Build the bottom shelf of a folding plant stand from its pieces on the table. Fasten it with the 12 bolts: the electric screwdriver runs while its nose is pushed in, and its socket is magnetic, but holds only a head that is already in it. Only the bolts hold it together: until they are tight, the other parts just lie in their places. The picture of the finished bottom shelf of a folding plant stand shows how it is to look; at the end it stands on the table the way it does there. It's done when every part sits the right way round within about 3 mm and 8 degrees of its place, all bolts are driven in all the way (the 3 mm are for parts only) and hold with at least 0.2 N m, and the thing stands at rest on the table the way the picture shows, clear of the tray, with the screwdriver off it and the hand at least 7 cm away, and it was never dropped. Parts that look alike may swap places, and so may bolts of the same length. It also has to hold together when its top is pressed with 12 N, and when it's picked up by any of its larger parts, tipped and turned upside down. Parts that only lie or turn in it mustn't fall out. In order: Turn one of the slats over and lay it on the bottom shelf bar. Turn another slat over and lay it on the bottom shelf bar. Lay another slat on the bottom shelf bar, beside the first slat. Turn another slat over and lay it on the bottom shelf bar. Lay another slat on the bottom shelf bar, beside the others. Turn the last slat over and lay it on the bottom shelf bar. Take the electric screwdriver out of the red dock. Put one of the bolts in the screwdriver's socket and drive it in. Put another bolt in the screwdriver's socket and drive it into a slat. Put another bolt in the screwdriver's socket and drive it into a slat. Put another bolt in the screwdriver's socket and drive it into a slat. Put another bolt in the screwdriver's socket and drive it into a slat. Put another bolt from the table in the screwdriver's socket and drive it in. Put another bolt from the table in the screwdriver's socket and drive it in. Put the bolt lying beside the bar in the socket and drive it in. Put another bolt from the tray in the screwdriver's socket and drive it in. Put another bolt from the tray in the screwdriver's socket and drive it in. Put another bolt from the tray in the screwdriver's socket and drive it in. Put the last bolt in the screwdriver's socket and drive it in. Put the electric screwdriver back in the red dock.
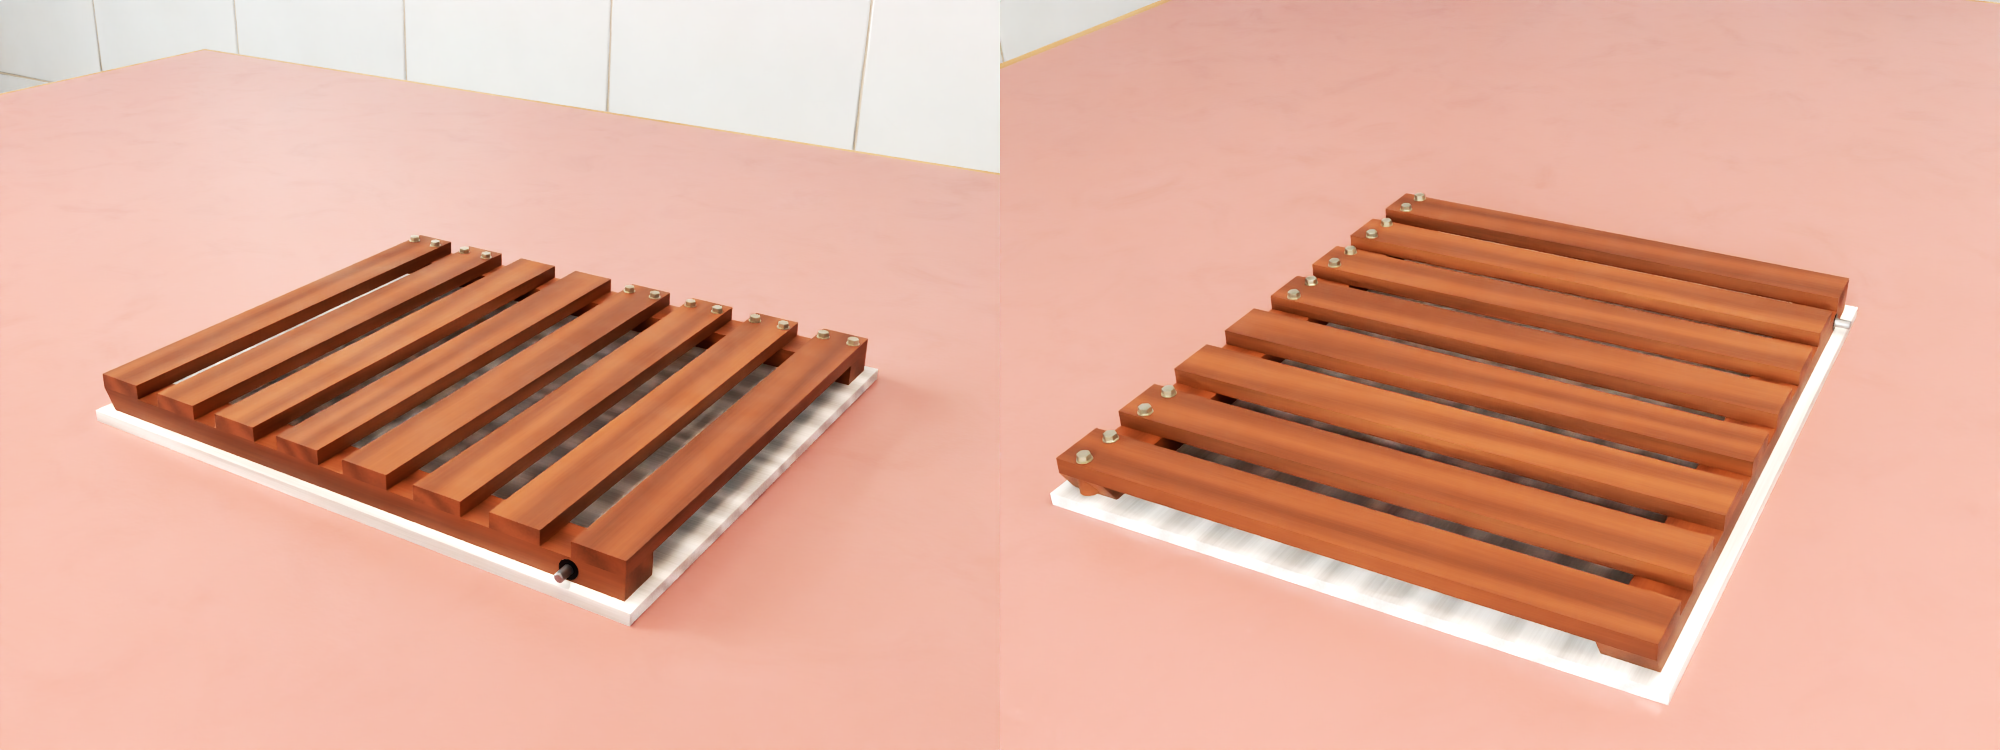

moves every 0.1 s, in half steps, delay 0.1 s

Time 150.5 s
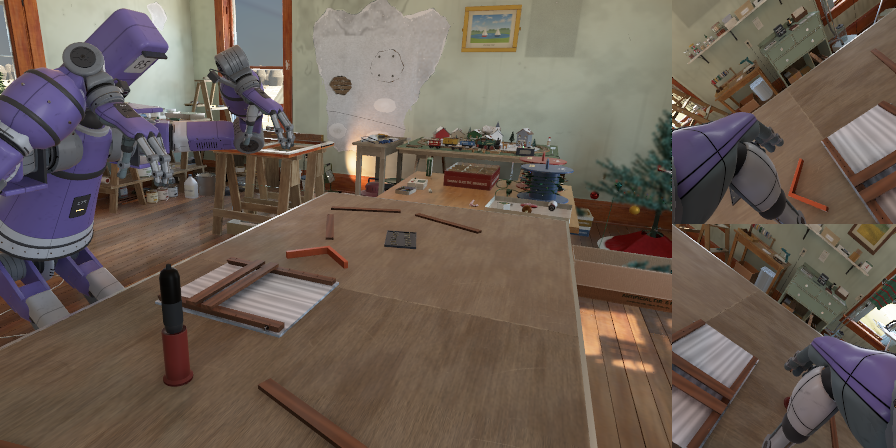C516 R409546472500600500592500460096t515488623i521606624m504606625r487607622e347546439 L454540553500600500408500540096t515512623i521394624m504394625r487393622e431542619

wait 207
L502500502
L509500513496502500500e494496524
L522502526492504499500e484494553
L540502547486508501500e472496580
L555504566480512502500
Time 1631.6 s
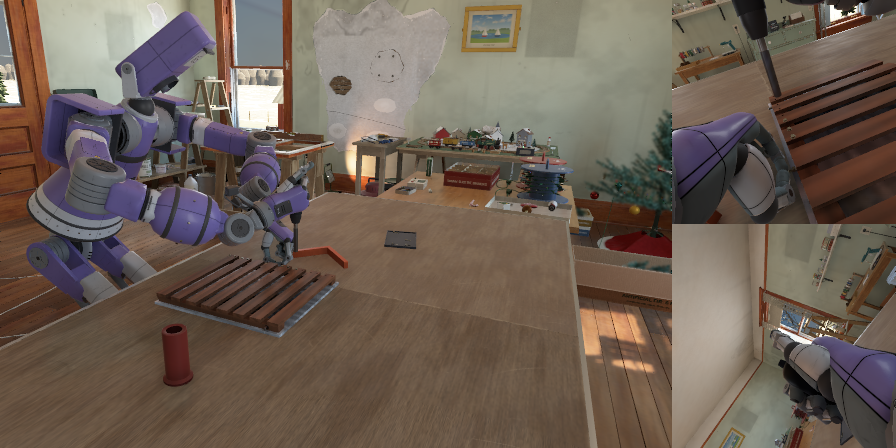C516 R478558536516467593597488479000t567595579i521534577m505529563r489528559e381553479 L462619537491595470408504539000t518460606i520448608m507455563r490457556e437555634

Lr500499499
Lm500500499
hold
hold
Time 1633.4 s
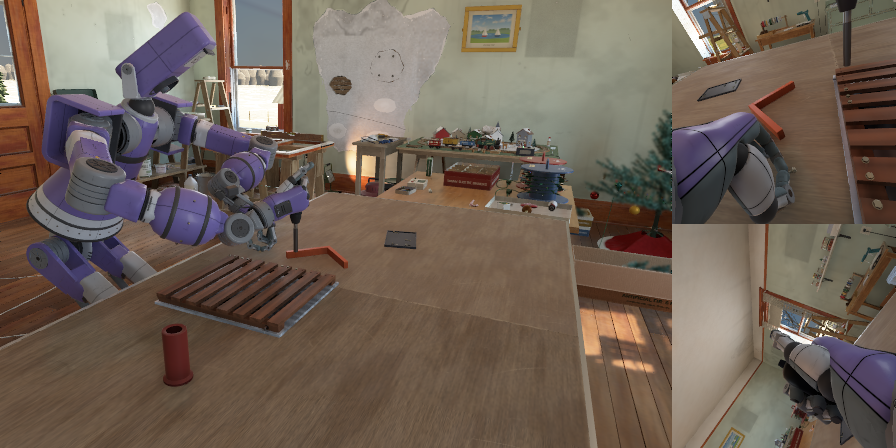C516 R478558536516467593597488479000t567595579i521534577m505529563r489528559e381554479 L449618560503596472400501492000t517460606i519449608m507455563r490457556e437560645

L522504550504462502500
L528504548504462502500
L530504548504464502500
L532500551504464500500e499500510
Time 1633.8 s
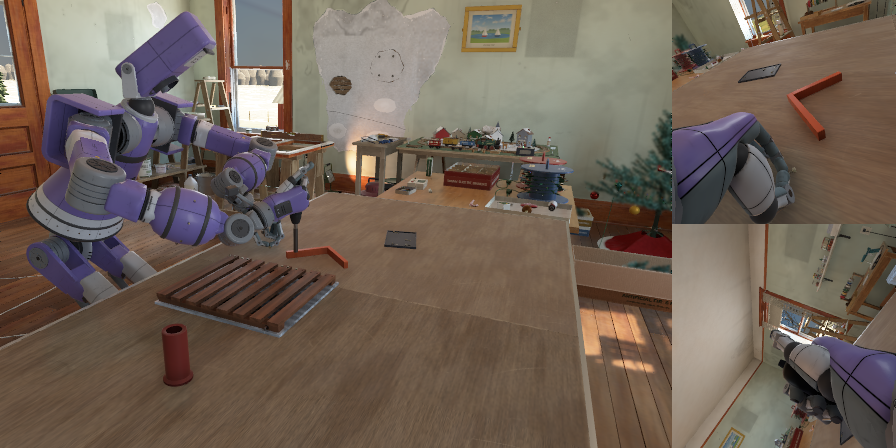C516 R478558536516467593597488479000t567595579i521534577m505529563r489528559e381554479 L454618572510597476408500461000t517460606i519449608m507455563r490457556e436562647

L532500551504462500500
L534500549504462502500
L537502545504464502500
L537502543504464500500
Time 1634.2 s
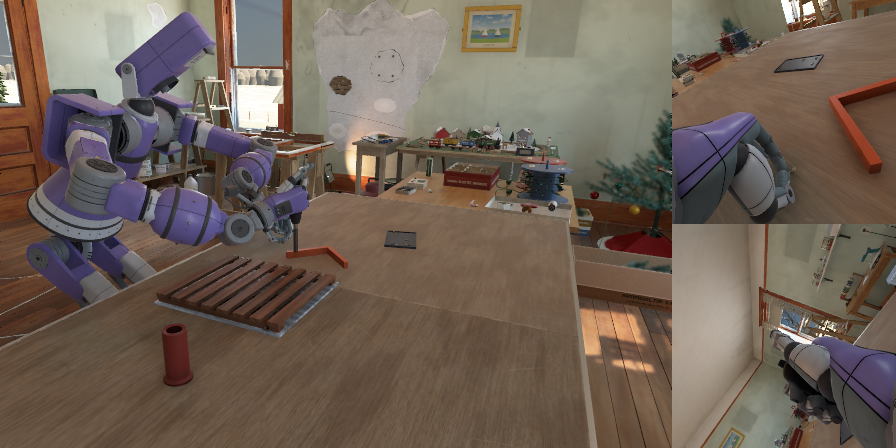C516 R478558536516467593597488479000t567595579i521534577m505529563r489528559e381554479 L461618583515597482422500437000t517460606i519449608m507455563r490457556e435562650

L537502537502464500500e500498496
L538502531502462500500
L542500525504462500500
L542502521504462502500
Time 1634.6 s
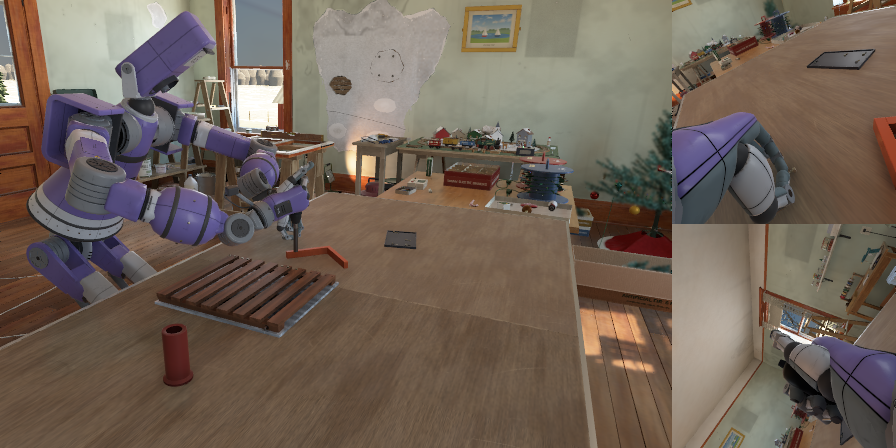C516 R478558536516467593597488479000t567595579i521534577m505529563r489528559e381553479 L468619590518598487439501421000t517460606i519449608m507455563r490457556e435563650

L543504517502462502500
L543504515502464500500
L541504513504466500500
L537504513504470500500
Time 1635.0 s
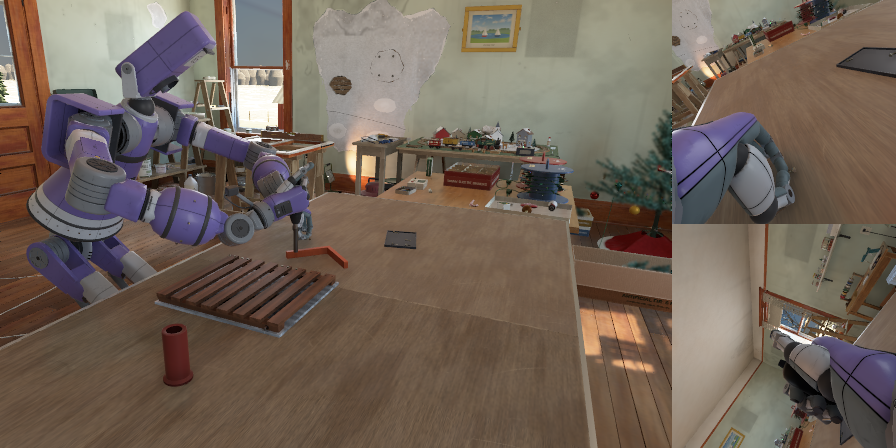C516 R478558536516467593597488479000t567595579i521534577m505529563r489528559e381554479 L479620595519598495466502406000t517460606i519449608m507455563r490457556e435564643

L527506510502476500500
L513508507e501496486
L504508502
L502504500500500498500
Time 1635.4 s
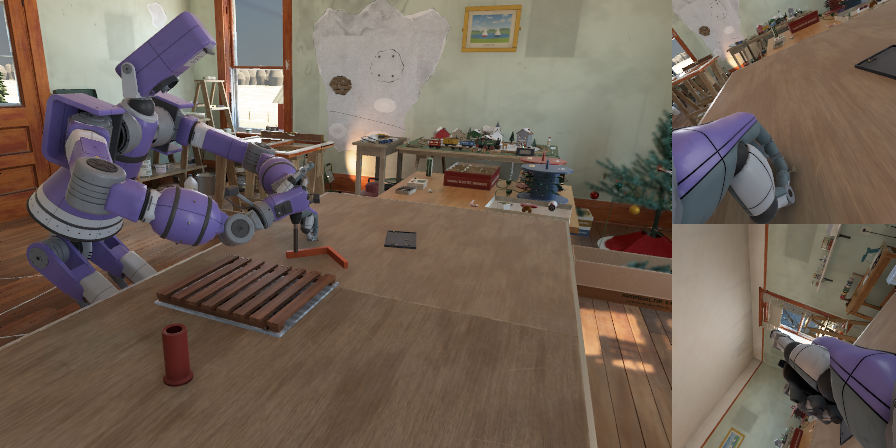C516 R478558536516467593597488479000t567595579i521534577m505529563r489528559e381554479 L484621597519598499480503402000t517460606i519449608m507455563r490457556e435564637

L500502500
hold
hold
hold
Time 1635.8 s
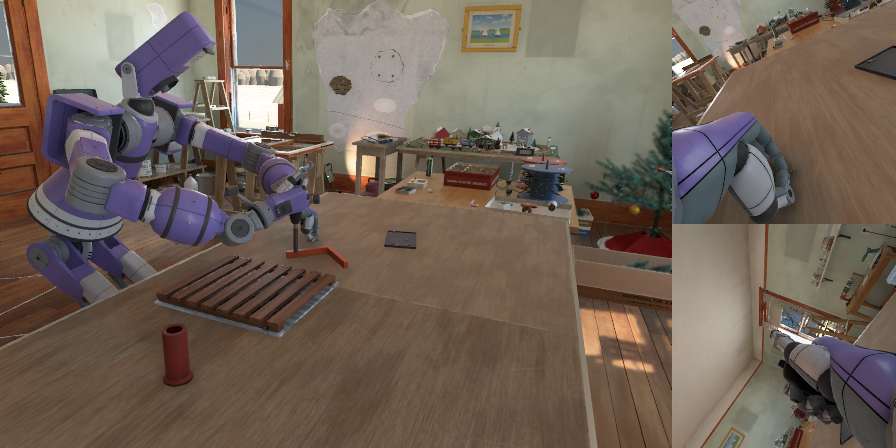C516 R478558536516467593597488479000t567595579i521534577m505529563r489528559e381554479 L484621597519598499480503402000t517460606i519449608m507455563r490457556e435564637

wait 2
Lt501495497i501504497
Lt500498499i500502499
Lt500501500i500499500
hold
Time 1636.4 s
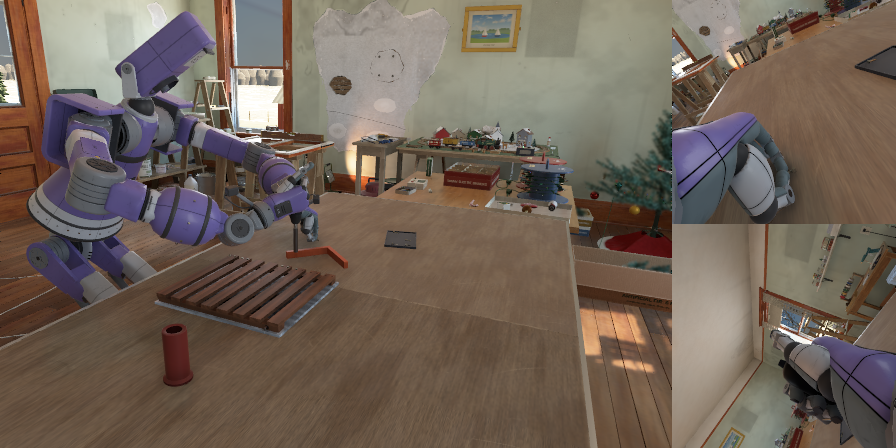C516 R478558536516467593597488479000t567595579i521534577m505529563r489528559e381554479 L484621597519598499480503402000t517460606i519448608m507455563r490457556e435564637

Lt500502500i500498500
Lt500503500i499497500
Lt500503500i499494500m500501505r500502504
Lm500502505r500503506
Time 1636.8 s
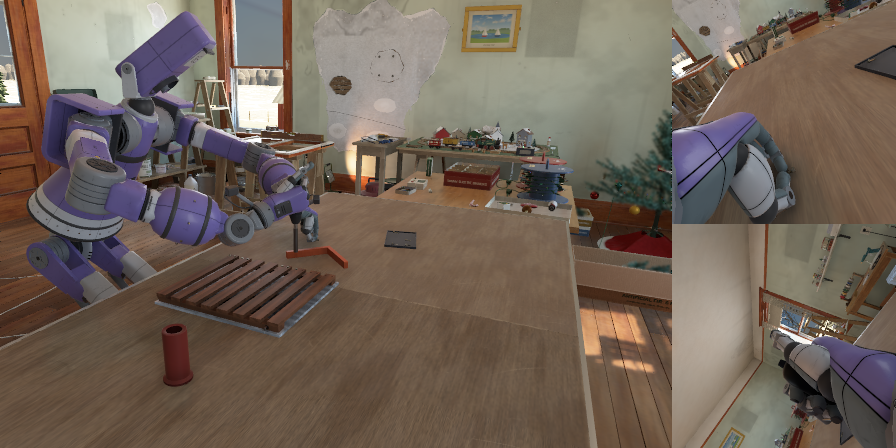C516 R478558536516467593597488479000t567595579i521534577m505529563r489528559e381554479 L484622597519598499480503402000t517463606i519446608m507455563r490457556e435564637

Li500497500m500501508r500502507
Lr500501506
Lm500499504r500500504
L500494500m500500502r500500503
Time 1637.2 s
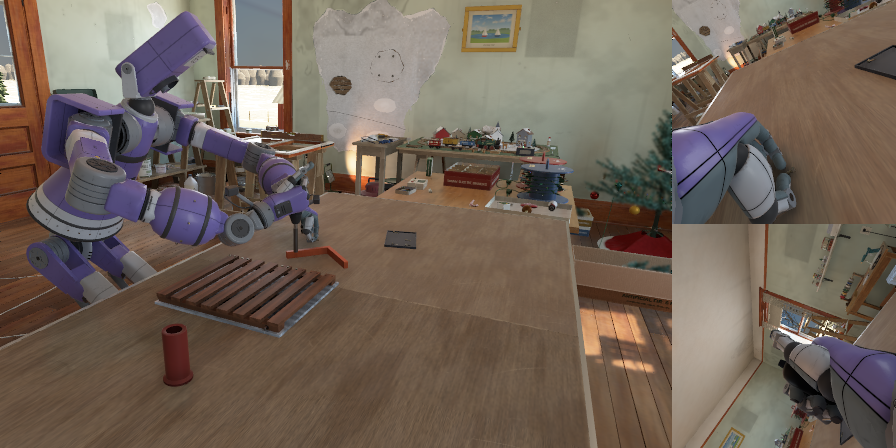C516 R478558536516467593597488479000t567595579i521534577m505529563r489528559e381554479 L484622597519598499480503402000t517464606i519442608m507457571r490460564e435564637

L498486502m500500502
L490480503m500500502
L484476505
L482480505
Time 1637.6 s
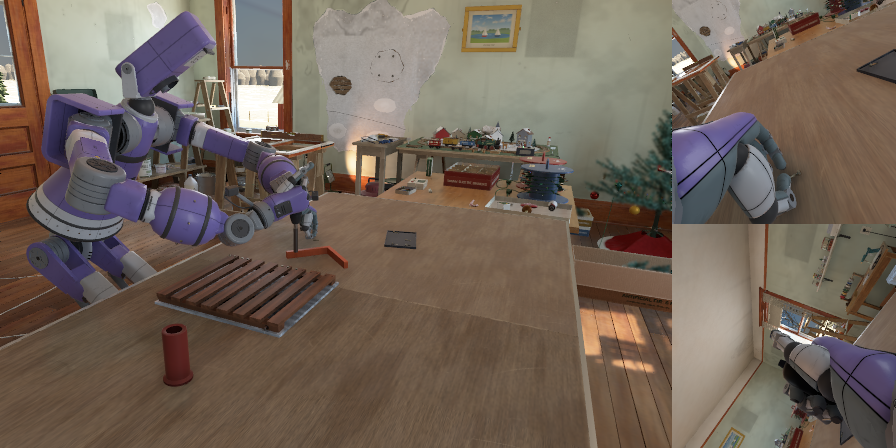C516 R478558536516467593597488479000t567595579i521534577m505529563r489528559e381554479 L482618598519598499480503402000t517465606i519442608m507457574r490459566e436563638

L484486503e505488510
L490492503
hold
hold
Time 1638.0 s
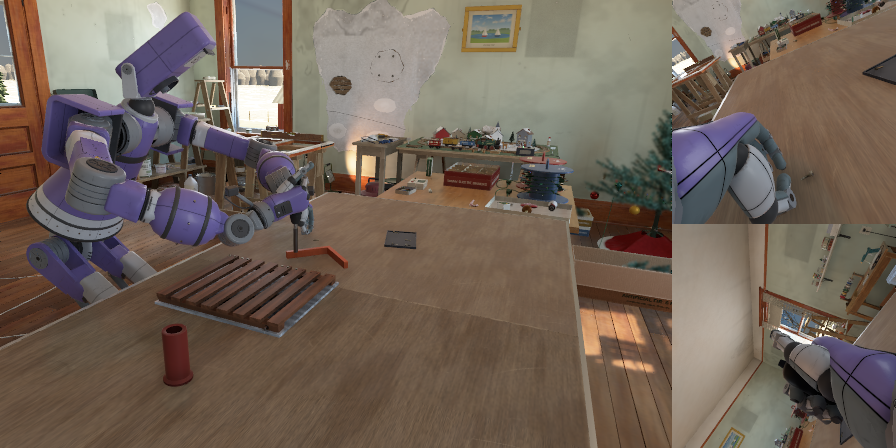C516 R478558536516467593597488479000t567595579i521534577m505529563r489528559e381554479 L480616598519598499480503402000t517465606i519442608m507457574r490459566e436561641

hold
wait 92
L500500498500504500500
L504498498500510500500
L508494497502518500500
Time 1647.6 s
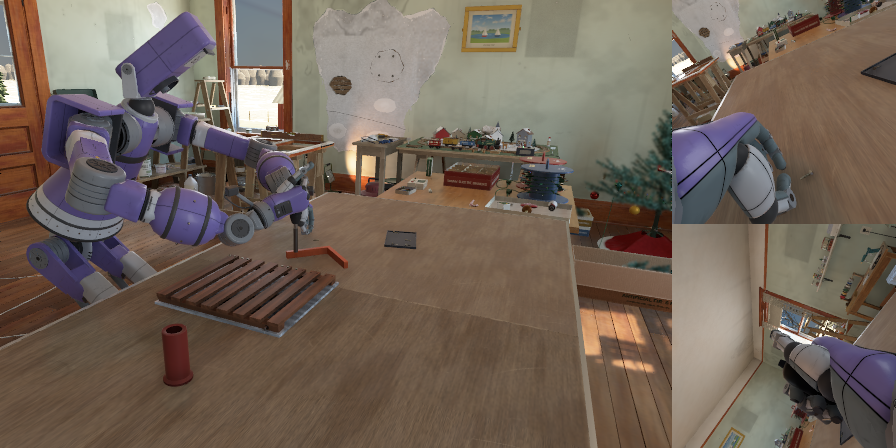C516 R478558536516467593597488479000t567595579i521534577m505529563r489528559e381554479 L480616598519598499478503403000t517465606i519442608m507457574r490459566e436561641

L512492497504528500500
L512492497504536498500
L508492497502536498500
L506492496502536500500
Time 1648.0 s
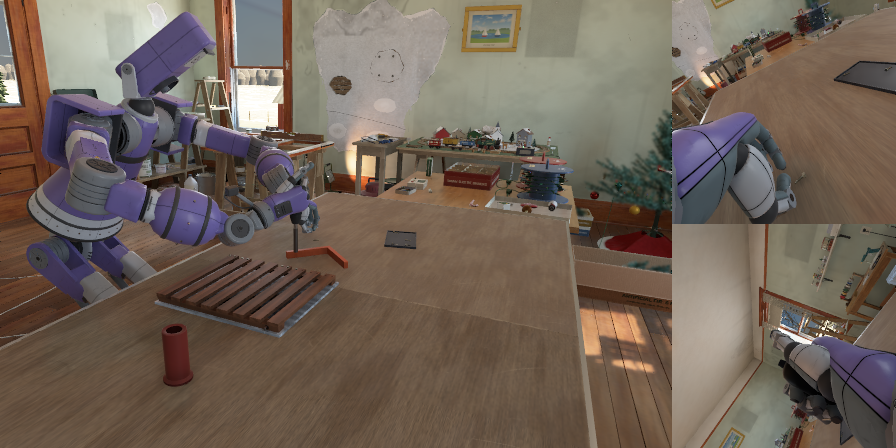C516 R478558536516467593597488479000t567595579i521534577m505529563r489528559e381554479 L482614597519598497457506410000t517465606i519442608m507457574r490459566e437559644

L504492498504538500500e502480530
L502492498504538500500
L502492498502536498500
L502494498502536498500
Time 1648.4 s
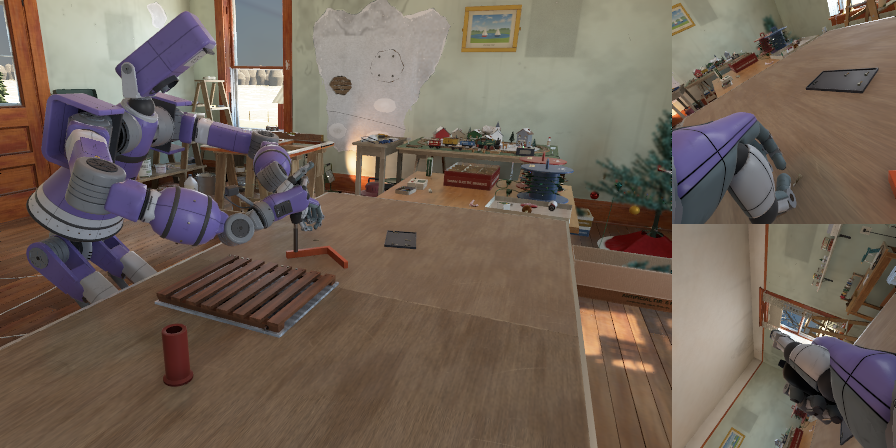C516 R478558536516467593597488479000t567595579i521534577m505529563r489528559e381553479 L483613596518598495437508423000t517465606i519442608m507457574r490459566e437555650

L502494498504536500500
L502494498504536500500e498482532
L502494500502536498500
L504492500502538498500
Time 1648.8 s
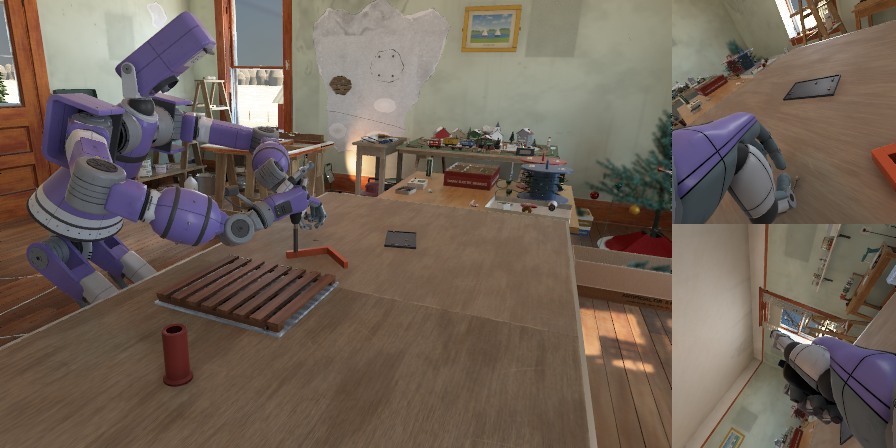C516 R478558536516467593597488479000t567595579i521534577m505529563r489528559e381554479 L483611596517598492417510446000t517465606i519442608m507457574r490459566e437553657

L502492498504538500500
L502492496502536500500
L502494498502536500500e494484532
L502494500502538500500
